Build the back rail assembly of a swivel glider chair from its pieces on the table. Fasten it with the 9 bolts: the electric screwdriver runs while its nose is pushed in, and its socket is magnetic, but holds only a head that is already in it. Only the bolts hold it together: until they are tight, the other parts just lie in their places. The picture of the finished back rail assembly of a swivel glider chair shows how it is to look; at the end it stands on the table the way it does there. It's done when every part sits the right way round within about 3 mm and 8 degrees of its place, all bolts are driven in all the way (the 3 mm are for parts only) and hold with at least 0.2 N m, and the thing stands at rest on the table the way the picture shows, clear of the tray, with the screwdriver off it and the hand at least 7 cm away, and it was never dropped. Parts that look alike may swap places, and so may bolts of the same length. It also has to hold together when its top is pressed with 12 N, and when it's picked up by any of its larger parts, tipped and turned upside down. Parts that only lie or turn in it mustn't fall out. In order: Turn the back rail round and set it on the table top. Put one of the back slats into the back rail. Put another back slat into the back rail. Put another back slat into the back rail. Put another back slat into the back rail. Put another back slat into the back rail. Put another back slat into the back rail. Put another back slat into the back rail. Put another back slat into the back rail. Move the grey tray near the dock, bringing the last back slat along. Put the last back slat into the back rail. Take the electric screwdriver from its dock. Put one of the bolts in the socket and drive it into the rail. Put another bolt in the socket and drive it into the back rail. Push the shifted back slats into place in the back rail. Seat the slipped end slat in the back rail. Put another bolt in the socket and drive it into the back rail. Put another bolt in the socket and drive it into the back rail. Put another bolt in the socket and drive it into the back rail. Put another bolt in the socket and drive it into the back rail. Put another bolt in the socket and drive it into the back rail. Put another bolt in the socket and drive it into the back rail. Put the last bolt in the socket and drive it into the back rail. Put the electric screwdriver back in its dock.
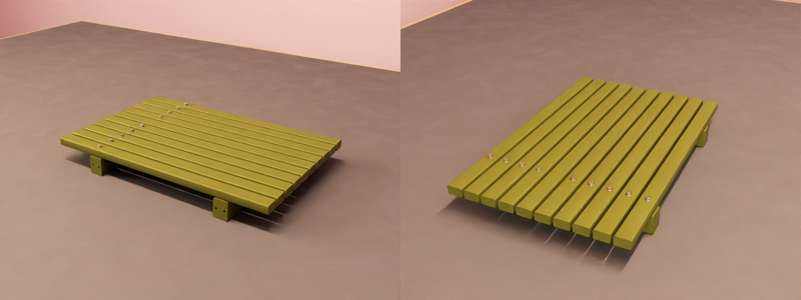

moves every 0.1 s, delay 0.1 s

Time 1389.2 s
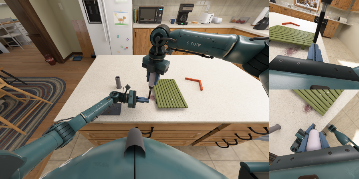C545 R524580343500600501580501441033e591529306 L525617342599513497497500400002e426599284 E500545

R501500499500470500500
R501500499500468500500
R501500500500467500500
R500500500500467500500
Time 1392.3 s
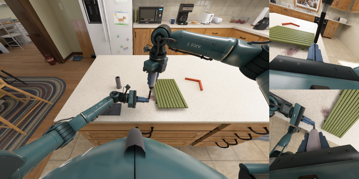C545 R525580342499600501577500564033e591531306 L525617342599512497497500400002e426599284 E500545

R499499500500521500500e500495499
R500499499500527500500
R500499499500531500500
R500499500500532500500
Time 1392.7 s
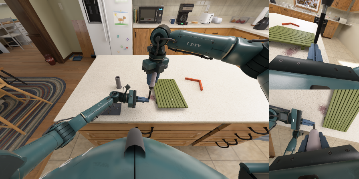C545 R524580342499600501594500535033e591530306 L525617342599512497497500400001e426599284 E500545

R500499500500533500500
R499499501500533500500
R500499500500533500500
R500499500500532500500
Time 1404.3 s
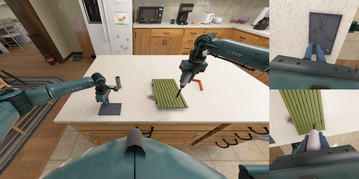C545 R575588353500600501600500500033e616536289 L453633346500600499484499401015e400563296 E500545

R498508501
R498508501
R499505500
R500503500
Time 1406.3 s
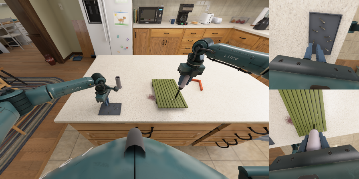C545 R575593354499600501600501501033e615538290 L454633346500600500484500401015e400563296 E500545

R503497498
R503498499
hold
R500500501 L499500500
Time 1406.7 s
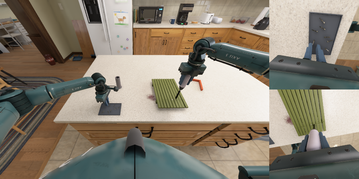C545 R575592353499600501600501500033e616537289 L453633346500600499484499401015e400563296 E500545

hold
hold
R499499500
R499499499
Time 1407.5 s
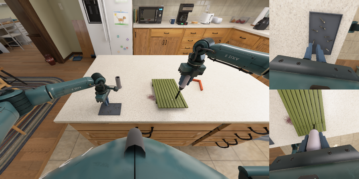C545 R575593354499600501600501500033e616538289 L453633346500600499484499401015e399563296 E500545

R500501501
R499502500
R500503500
hold
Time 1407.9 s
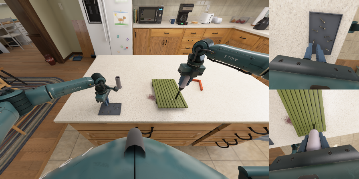C545 R575594354499600501600501500033e616538289 L453633346500600499484499401015e399563296 E500545

R500500500
hold
hold
hold
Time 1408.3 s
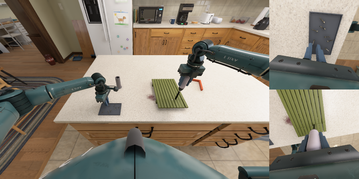C545 R575594354499600501600501500033e616538289 L453633346500600499484499401015e399563296 E500545

hold
hold
hold
hold
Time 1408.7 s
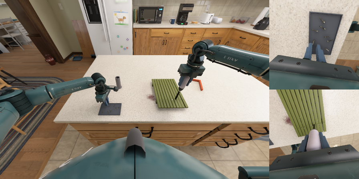C545 R575594354499600501600501500033e616538289 L453633346500600499484499401015e399563296 E500545

hold
R499501500
R498505500
R498508501
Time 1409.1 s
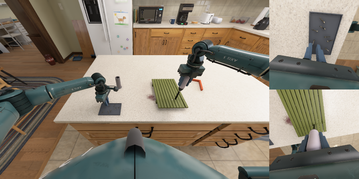C545 R575595354499600501600501500033e615539290 L453633346500600500484500401015e399563296 E500545

R499509500
hold
R500505500
hold
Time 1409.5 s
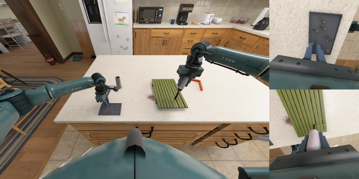C545 R575596354499600501600501501033e615539290 L453633346500600500484500401015e400563296 E500545

R501506500
hold
hold
hold
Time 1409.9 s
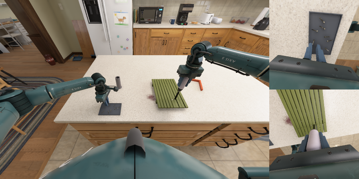C545 R575596354499600501600501501033e615539290 L453633346500600500484500401015e400563296 E500545

hold
R500506500
hold
hold
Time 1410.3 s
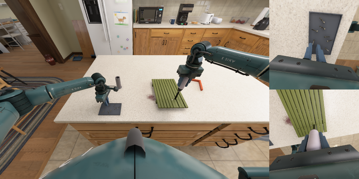C545 R575596354499600501600501500033e615539290 L453633346500600500484500401015e400563296 E500545

R501507500
hold
hold
hold
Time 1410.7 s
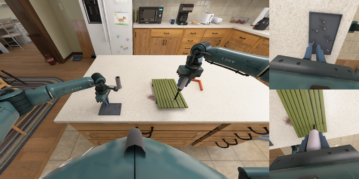C545 R575596354499600501600501501033e615539290 L453633346500600500484500401015e400563296 E500545

hold
hold
Re500519500
Le500500500
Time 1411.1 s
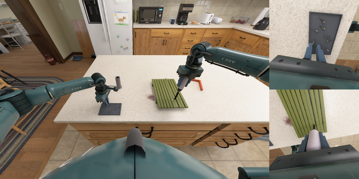C545 R575595354499600502600501501033e615540290 L453632346500600500484500401015e399563296 E500545

R501506499499500500500e500509499
R501506498
hold
hold
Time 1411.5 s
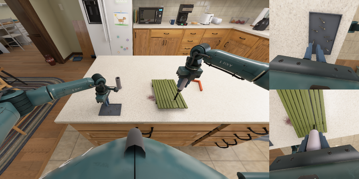C545 R575598354499600502600501501033e615545290 L453634346500600500484500401015e400564296 E500545

hold
R501506499
hold
L500502501500500500494
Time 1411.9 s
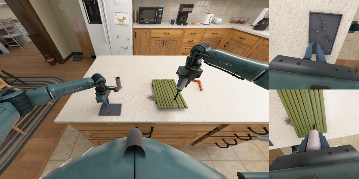C545 R575598354499600502600501501033e615545290 L453634346500600500484500401015e400564296 E500545

L500506501
L500510500
R501507499 L500511500
L501510501
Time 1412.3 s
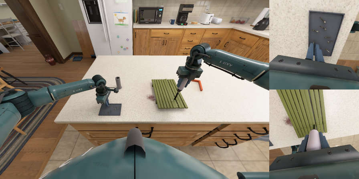C545 R575598354499600502600501501033e615545290 L453637346500600499484499401007e400565296 E500545

L501508501
L500505501
R501507498 L500504500
L500501500500500500493
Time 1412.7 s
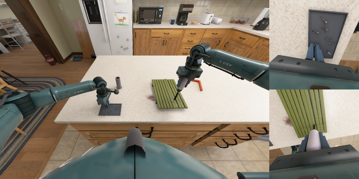C545 R575598354499600502600501501033e615545290 L453640347500600500484500401007e401566296 E500545

hold
hold
hold
hold
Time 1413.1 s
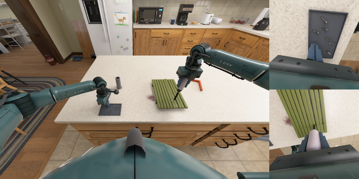C545 R575598354499600502600501501033e615545290 L453640347500600500484500401002e401566296 E500545

hold
hold
hold
R501506499
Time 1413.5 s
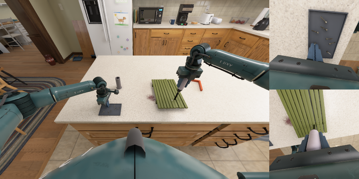C545 R575598354499600502600501501033e615545290 L453640347500600500484500401002e401566296 E500545

hold
R501507499
hold
hold
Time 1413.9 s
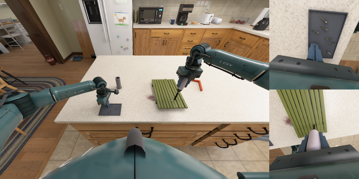C545 R575598355499600502600501501033e615545290 L453640347500600500484500401002e401566296 E500545

R501507498
hold
hold
hold
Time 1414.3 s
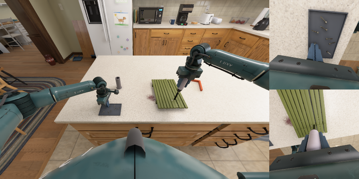C545 R575598355499600502600501501033e615545290 L453640347500600500484500401002e401566296 E500545

hold
hold
hold
hold
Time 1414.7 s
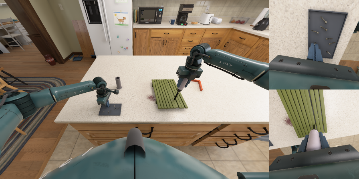C545 R575598354499600502600501501033e615545290 L453640347500600500484500401002e401566296 E500545

hold
hold
hold
hold
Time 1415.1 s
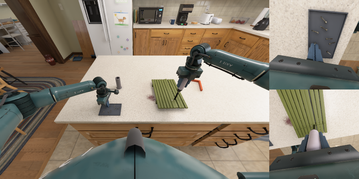C545 R575598354499600502600501501033e615545290 L453640347500600500484500401002e401566296 E500545

hold
hold
hold
hold
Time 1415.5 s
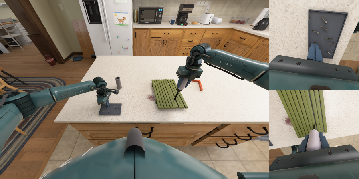C545 R575598354499600502600501501033e615545290 L453640347500600500484500401002e401566296 E500545

hold
hold
hold
hold
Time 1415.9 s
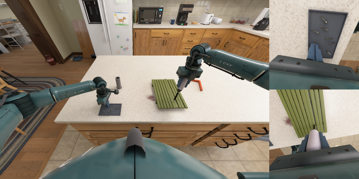C545 R575598354499600502600501501033e615545290 L453640347500600500484500401002e401566296 E500545

hold
hold
R501506499
R501504499
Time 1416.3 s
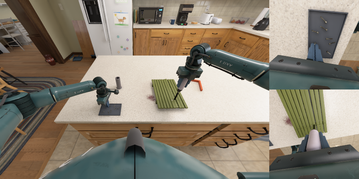C545 R575598354499600502600501501033e615545290 L453640347500600500484500401002e401566296 E500545

R501502499
R500500499
R501500499
R501501499
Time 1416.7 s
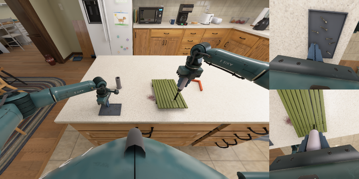C545 R574597354499600501600501501033e615544290 L453640346500600500484500401002e401566296 E500545

hold
hold
hold
hold
